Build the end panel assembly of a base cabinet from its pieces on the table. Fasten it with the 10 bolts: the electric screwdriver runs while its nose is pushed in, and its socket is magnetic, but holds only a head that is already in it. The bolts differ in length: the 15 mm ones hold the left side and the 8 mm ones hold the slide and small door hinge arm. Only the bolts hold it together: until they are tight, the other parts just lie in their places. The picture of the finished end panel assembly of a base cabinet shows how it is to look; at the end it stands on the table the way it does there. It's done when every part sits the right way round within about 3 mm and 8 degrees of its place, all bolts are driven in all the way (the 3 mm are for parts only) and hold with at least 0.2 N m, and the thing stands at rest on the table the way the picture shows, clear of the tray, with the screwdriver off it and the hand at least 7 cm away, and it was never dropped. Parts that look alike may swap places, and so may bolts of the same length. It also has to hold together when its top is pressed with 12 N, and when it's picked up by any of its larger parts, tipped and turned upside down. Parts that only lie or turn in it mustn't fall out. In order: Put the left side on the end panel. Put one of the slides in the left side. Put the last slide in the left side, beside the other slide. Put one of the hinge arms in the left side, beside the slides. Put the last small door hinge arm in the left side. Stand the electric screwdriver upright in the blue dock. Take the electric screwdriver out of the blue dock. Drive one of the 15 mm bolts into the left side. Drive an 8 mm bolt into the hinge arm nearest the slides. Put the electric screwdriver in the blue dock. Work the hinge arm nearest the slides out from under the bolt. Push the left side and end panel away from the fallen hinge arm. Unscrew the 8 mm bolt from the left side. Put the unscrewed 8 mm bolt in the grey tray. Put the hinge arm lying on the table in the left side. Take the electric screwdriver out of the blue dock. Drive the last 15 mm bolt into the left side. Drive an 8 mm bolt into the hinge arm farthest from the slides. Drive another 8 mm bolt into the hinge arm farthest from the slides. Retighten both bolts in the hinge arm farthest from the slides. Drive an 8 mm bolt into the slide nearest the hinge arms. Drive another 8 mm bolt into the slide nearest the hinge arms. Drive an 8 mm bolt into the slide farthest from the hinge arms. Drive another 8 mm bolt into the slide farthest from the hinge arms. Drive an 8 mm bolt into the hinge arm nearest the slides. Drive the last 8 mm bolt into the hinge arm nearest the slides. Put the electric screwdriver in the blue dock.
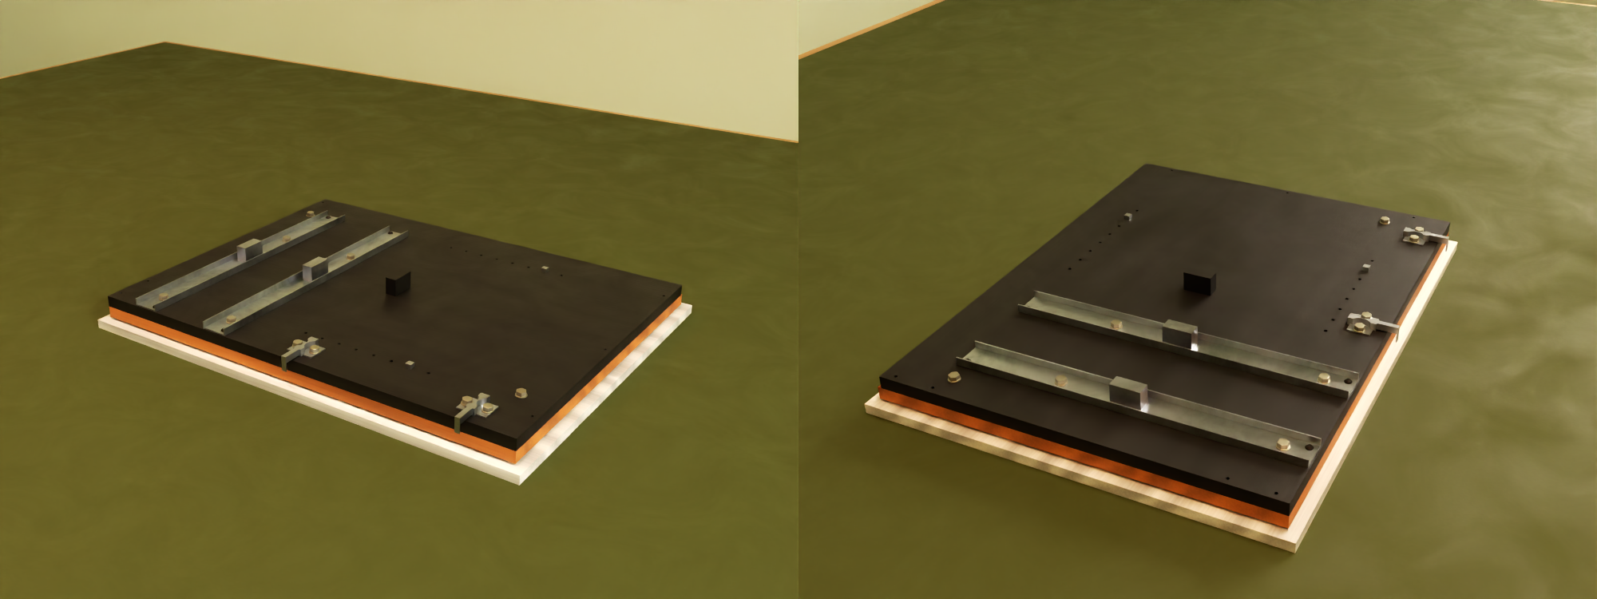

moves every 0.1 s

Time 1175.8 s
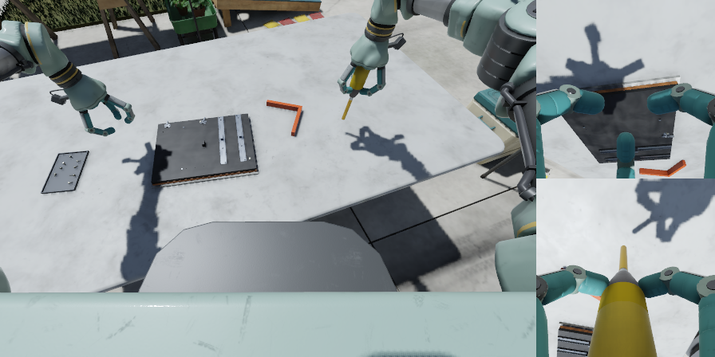C559 R560610390496600499492498400028t500475632i518510632m483510632e581541323 L392624370525597499452513587043t500530633i526485633m474485633e379555300 E500559

B509479478
Rt501521485i473483473 B514463464
R518505501 B517452455
B518450454
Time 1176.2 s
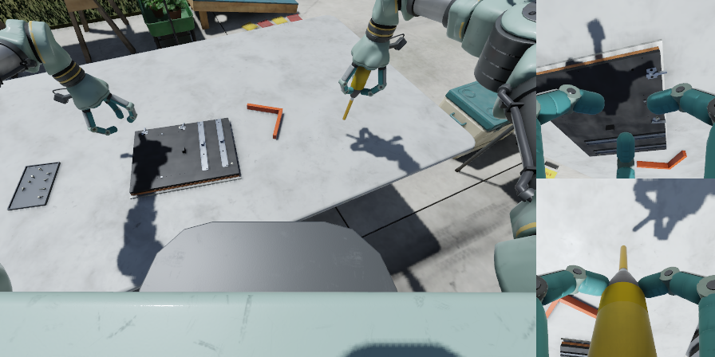C559 R565610394499600499491499400028t500475632i518510632m483510632e595543326 L398627376527596499453514587043t500530633i526485633m474485633e393556310 E500559

B516457461
B511471474
Rt501521486i473483474 B504488489
hold
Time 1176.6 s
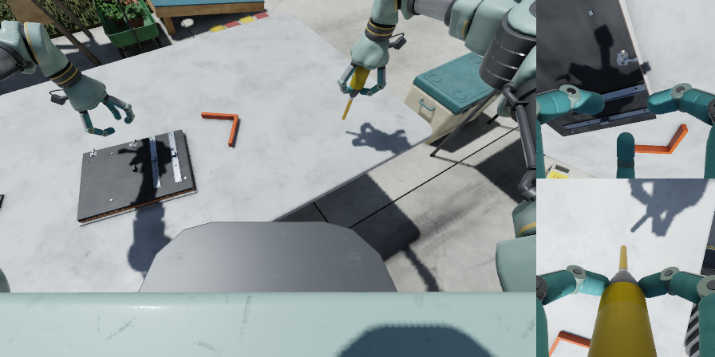C559 R558610389496600498491498400028t500475632i518510632m483510632e579540320 L390623370525597499453513587043t500530633i526485633m474485633e376554299 E500558

hold
Rt501521485i473483473
Rt501521485
hold
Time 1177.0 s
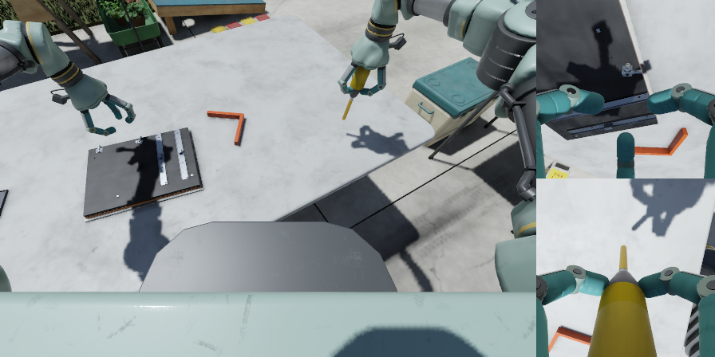C559 R562612393498600499491498400028t500475632i518510632m483510632e586543326 L395627374526597499453513587043t500530633i526485633m474485633e384557304 E500559

hold
hold
hold
hold
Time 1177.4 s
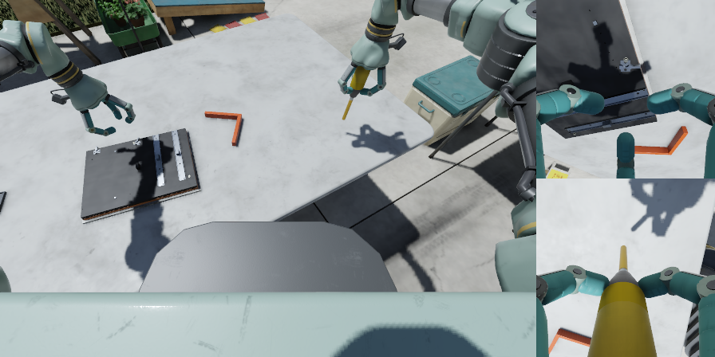C559 R562610385497600499491498400028t500475632i518510632m483510632e585541317 L395624367526597499453513587043t500530633i526485633m474485633e383555297 E500559

hold
hold
hold
hold
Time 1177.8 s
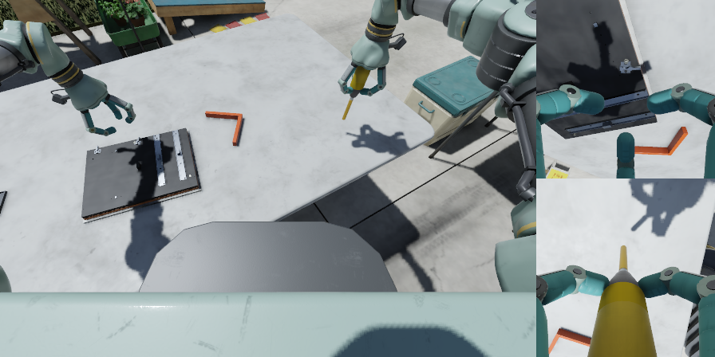C559 R563610385497600498491498400028t500475632i518510632m483510632e585541318 L395625367526597499453513587043t500530633i526485633m474485633e384555298 E500559

hold
hold
hold
Lt500504504i504498504m496498504
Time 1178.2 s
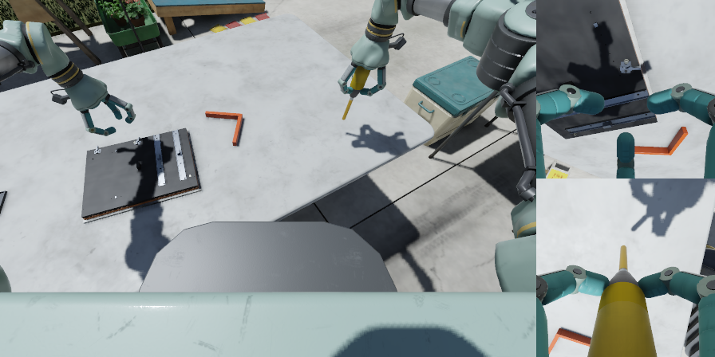C559 R563610385497600499491498400028t500475632i518510632m483510632e586541318 L395625367526597499453513587043t500530633i526485633m474485633e384555298 E500559

Lt500516511i516491512m484491512
Lt500536515i532481515m467481515
Lt500540511i538478510m462478510
Lt500536503i527484503m473484503
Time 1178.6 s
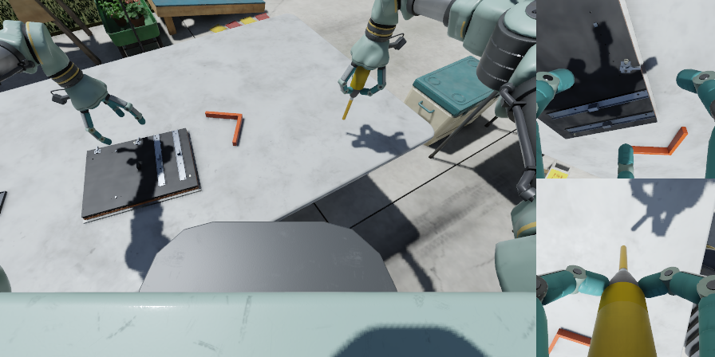C559 R563610385497600499491498400028t500475632i518510632m483510632e585541318 L395625367526597499453513587120t500567649i559466648m440466649e383555298 E500559

Li517490498m483490498
Lt500510498
Rm522487482
Li502499500
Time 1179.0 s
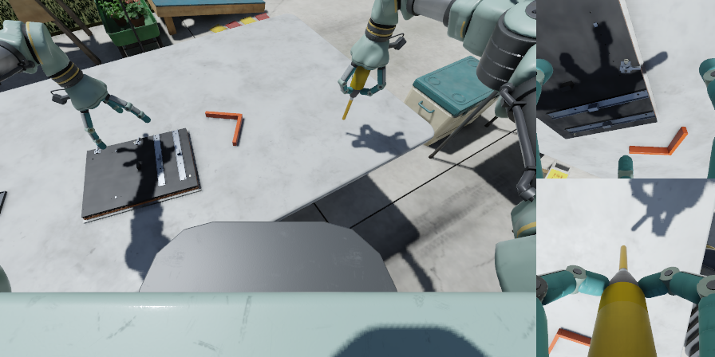C559 R563610385497600498491498400028t500475632i518510632m483510632e585541318 L395625367526597499453513587142t500582647i570459646m430459647e383555298 E500559

Rt501521486i473483474
hold
Rt501521486
hold
hold
hold
hold
hold
hold
hold
hold
hold
hold
hold
hold
hold
Rt501521485
Rt501521485
hold
hold
Rt501521486
Rt501521486
hold
Rt501521485
Rt501521485
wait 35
Rm521486483
hold
hold
Ri473483473
hold
hold
hold
hold
hold
hold
hold
hold
hold
hold
hold
hold
hold
hold
hold
hold
hold
hold
hold
L501499498t500493500i495503500m505503500
L501501498t500487500i490506500m510506500
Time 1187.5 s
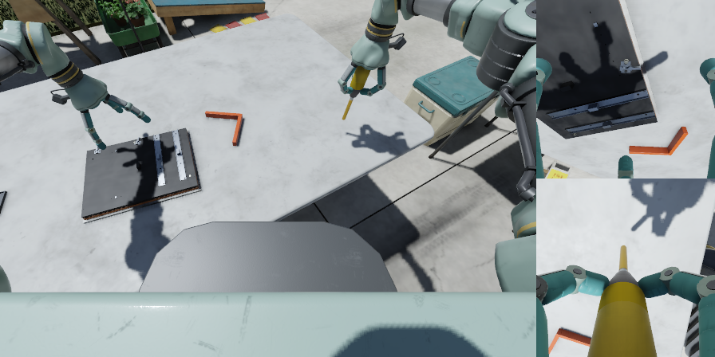C559 R563610385497600498491498400028t500475632i518510632m483510632e585541318 L395625367526597499453513587142t500581647i570459647m430460647e383555298 E500559

L501504498t500488500i490506500m510506500
L502509499t500490500i491505500m509505500
L502514499t500494500i491505500m510505500
L502518499t500495500i491505500m510505500
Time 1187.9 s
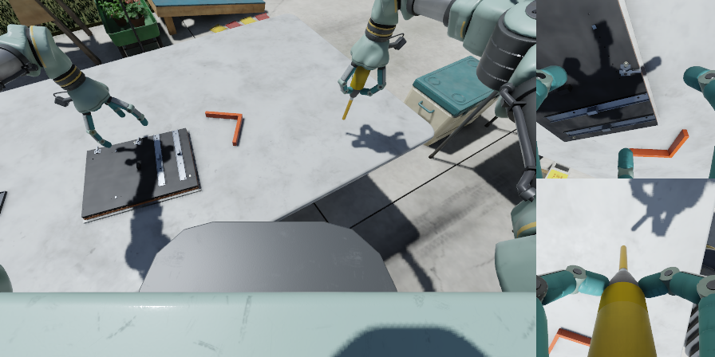C559 R563610385497600499491498400028t500475632i518510632m483510632e585541318 L395627368526597499453513587117t500566647i558467647m443467647e384556298 E500559

L501518498t500496500i491505500m510506500
L501515498t500494500i491505500m509506500
L501510498t500493500i491506500m510506500
L502505498t500492500i491506500m510506500
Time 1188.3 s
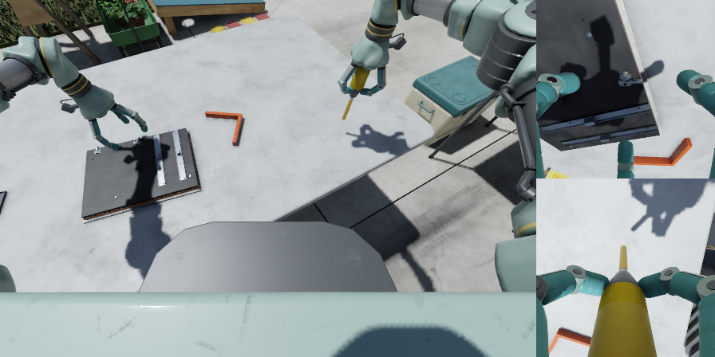C559 R563610385497600498491498400028t500475632i518510632m483510632e585541318 L395633368526597499453513587095t500560647i547473647m454474647e385559299 E500559

Lt500492500i490506500m510506500
Lt500492500i490506500m510506500
Lt500492500i490506500m511506500
Lt500492500i490506500m505503500
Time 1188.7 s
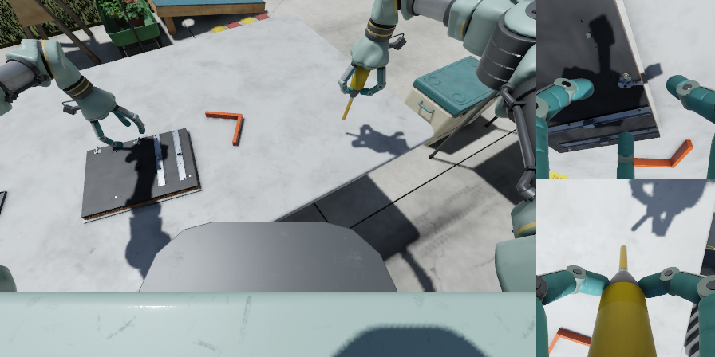C559 R563610385497600499491498400028t500475632i518510632m483510632e585541318 L396633367526597499453513587071t500550647i536480647m466480647e385560299 E500559

Lt500489500i495503500m505503500
Lt500488500i495502500m503502500
Lt500488500
Lt500494499i490506497m510506497
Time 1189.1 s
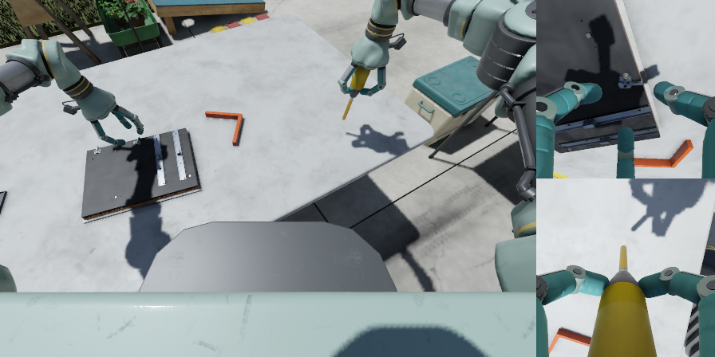C559 R563610385497600499491498400028t500475632i518510632m483510632e585541318 L396634367526597499453513587053t500537647i529483647m471483647e385560299 E500559

Lt500485495i478513491m522512491
Lt500499500i501500500m499499500
Lt500501501i507496502
hold
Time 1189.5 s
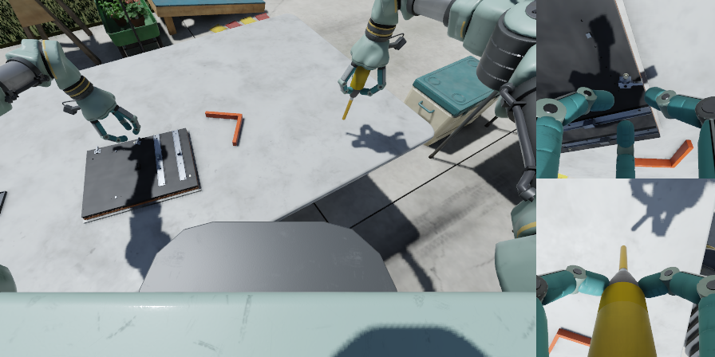C559 R563610385497600499491498400028t500475632i518510632m483510632e585541318 L396634367526597499453513587039t500531646i522487645m478487645e385560299 E500559

hold
hold
hold
hold
hold
hold
hold
hold
hold
hold
hold
hold
hold
hold
hold
hold
hold
hold
hold
hold
hold
hold
hold
Rm522487482
hold
hold
Ri473483474
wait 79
Rm521486483
hold
Ri473482473
hold
Rt501521485
hold
hold
Rm521487483
hold
hold
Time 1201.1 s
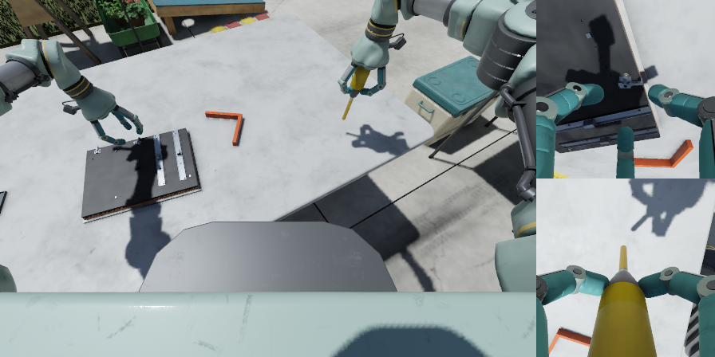C559 R563610385497600499491498400028t500475632i518510632m483510632e585541318 L396634367526597499453513587049t500533647i528484646m472483647e385560299 E500559

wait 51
Lt500498500i499501500m501501500
Lt500495500i496502500m504503500
L501499498t500493500i494503500m506503500
L501501498t500497500i498501500m502501500
L501503498t500493498i491505497m509505497
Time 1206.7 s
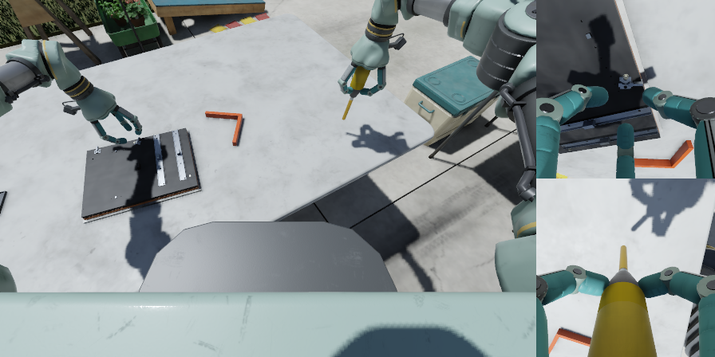C559 R563610385497600499491498400028t500475632i518510632m483510632e585541318 L395634367526597499453513587039t500527647i524486646m476486647e385560299 E500559

L501504498t500487495i484509493m516509493
L501505498t500482493i478513489m522513489
L501505498t500485494i482510491m518510491
L501505497t500488495i486508493m514508493
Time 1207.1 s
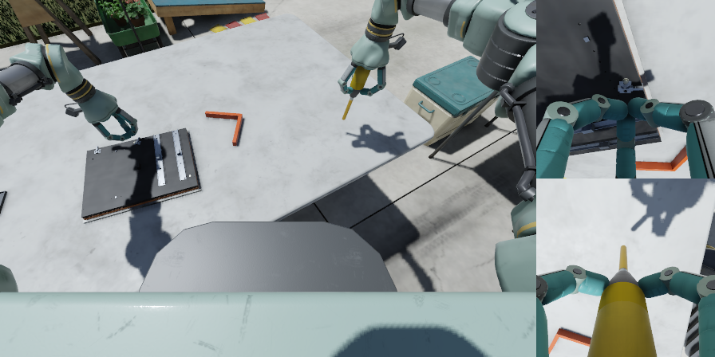C559 R563610385497600499491498400028t500475632i518510632m483510632e585541318 L395636367526597499453513587001t500511640i506497638m494497638e386561299 E500559

L500505497t500494499i493503498m507504498
L500504497t500492497i489505495m511505495
L500505497t500491496i488506493m512506493
L501504498t500489495i486507492m514507492
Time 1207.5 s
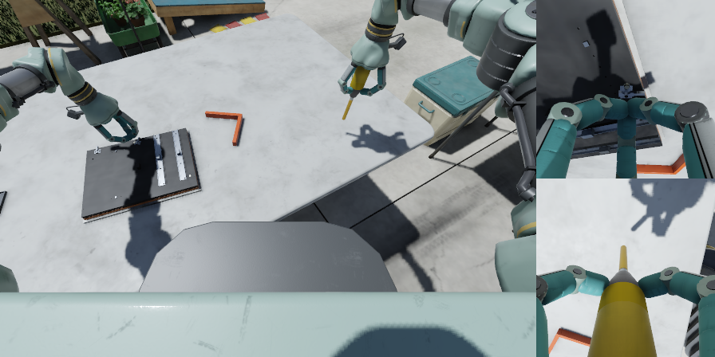C559 R563610385497600499491498400028t500475632i518510632m483510632e585541318 L395638367526597499453513587000t500509642i506498640m494498640e386562299 E500559

L501505498t500488494i485507491m515507491
L501504498i485507491m515507491
L501504498t500487493i484508490m516508490
L501503498
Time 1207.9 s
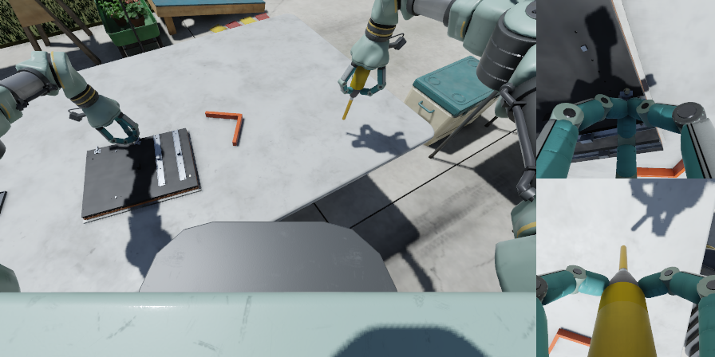C559 R563610385497600498491498400028t500475632i518510632m483510632e585541318 L395640367526597499453513587000t500508643i505498641m495498641e387563299 E500559

hold
Lt500486492i483508488
Lm517508488
hold
Li483509488m517509488
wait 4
L501499498
L501501498
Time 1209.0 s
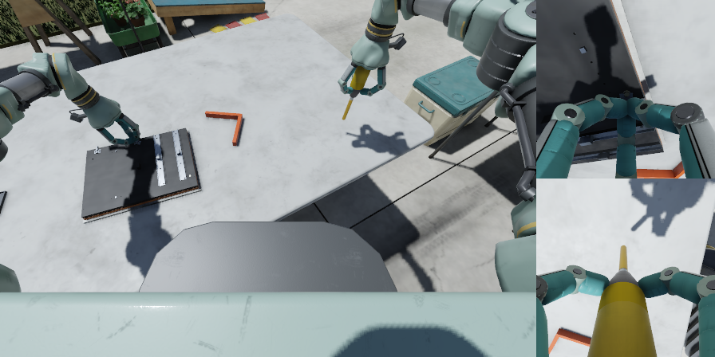C559 R563610385497600499491498400028t500475632i518510632m483510632e585541318 L395640367526597499453513587000t500508643i505498642m495498642e387564299 E500559

L501503498
L502505498
L502506498
L502506498
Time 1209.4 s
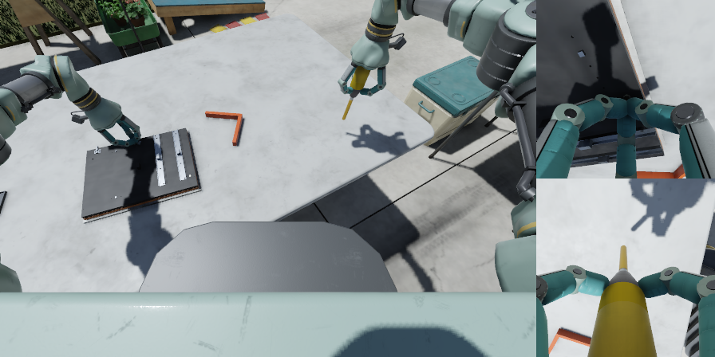C559 R563610385497600499491498400028t500475632i518510632m483510632e585541318 L395642367526597499453513587000t500507643i505498642m495498642e388565300 E500559

L501506498
hold
Rt501520486i473482471 Lt500491495i488506492m512506492
Rt501520486
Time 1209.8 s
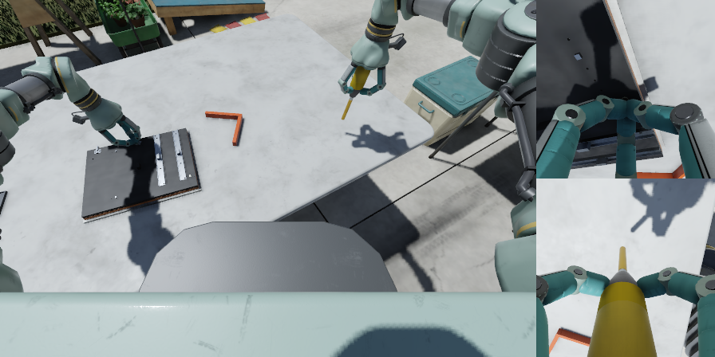C559 R563610385497600499491498400026t500476632i517509632m484510632e585541318 L395643368526597500453513587000t500506642i504498641m496498642e388565300 E500559

Rt501520486 Lt500491495i487507491m514507491
Rt501520485 Lt500490494i486507490m514508490
Rt501521485 Lt500489493i485508489m515508489
Rt501521485 Lt500488493i484508489m516508488
Rt501521485
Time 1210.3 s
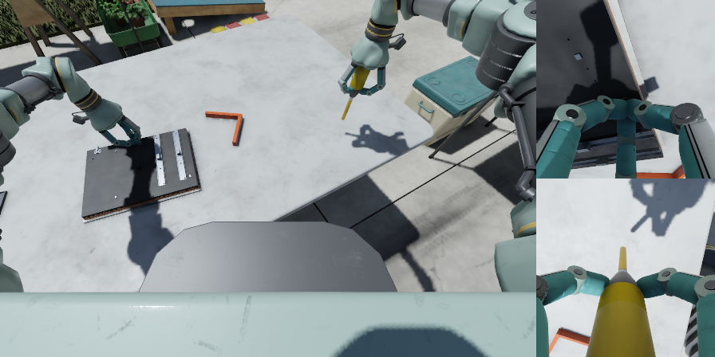C559 R563610385497600499491498400025t500476632i516509632m483509632e585541318 L395643368526597500453513587000t500506642i504499641m496498641e388566300 E500559

hold
hold
L502504497
Rt501521485
Rt501521485
hold
hold
Rt501521484
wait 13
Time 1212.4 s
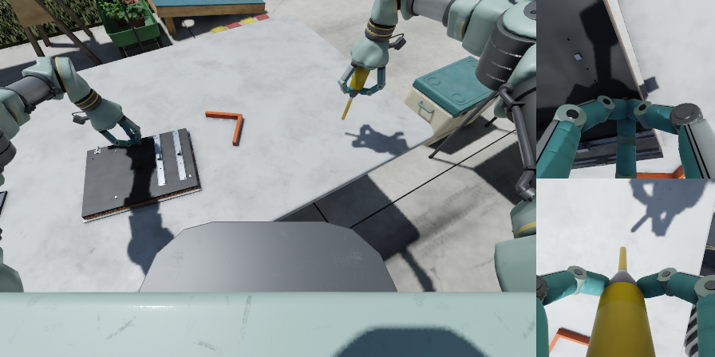C559 R563610385497600499491498400025t500476632i516509632m483509632e585541318 L395643368526597500453513587000t500506642i504499641m496498641e388566301 E500559

Rm520489484
Rt501521484
Rt501521484
hold
hold
hold
Rt501521484
Rt501521484
Rt501521484
Rt501521484
Rt501521484
Rt501521484
Rt501521484
Rt501521484
Rt501521484
Rt501521484
Rt501521484
Rt501521484
Rt501521484
Rt501521484
Rt501521484
Rt501521484
Rt501521484
Rt501521484
Rt501521484
Rt501521484
Rt501521484
Rt501521484
Rt501521484
Rt501521484
Rt501521484
Rt501521484
Rt501521484
Rt501521484
Rt501521484
Rt501521484m520489485
Rt501521484
Rt501521484
Rt501521484
Rt501521484
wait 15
Ri474482471
hold
hold
hold
Rt501521483m520490485
Rt501521483
Rt501521483
Rt501521483
Rt501521483
Rt501521483
Rt501521483
Rt501521483
Rt501521483
Rt501521483
Rt501521483
Rt501521483
Rt501521483
Rt501521483
Rt501521483
Rt501521483
Rt501521483
Rt501521483
Rt501521483
Rt501521483
Rt501521483
Rt501521483
Rt501521483
Rt501521483
Rt501521483
Rt501521483
Rt501521483
Rt501521483
Rt501521483
Rt501521483
Rt501521483
Rt501521483
Rt501521483
Rt501521483
Rt501521483
Rt501521483
Rt501521483
Rt501521483
Rt501521483
Rt501521483
Rt501521483 L502505496
Rt501521483
Rt501521483 L503506496
